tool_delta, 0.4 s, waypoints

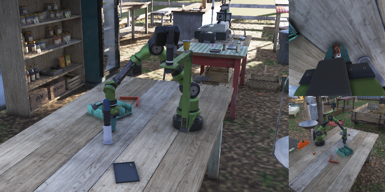R -171 747 1636, 0 100 0, 65 0 -76, 24. Camera 771, 0 33 94, 100 -1 0

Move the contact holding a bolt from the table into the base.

R500500499500500500476
